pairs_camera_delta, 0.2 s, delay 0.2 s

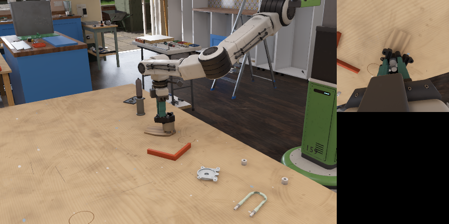R -31 2 1520, 3 93 36, -27 -34 90, 27. Base. Camera 645, -4 -93 -36

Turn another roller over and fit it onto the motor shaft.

position x=+16 y=-19 z=-28 rotation rx=+0.0 ry=+0.0 rz=+0.0 grip=+7
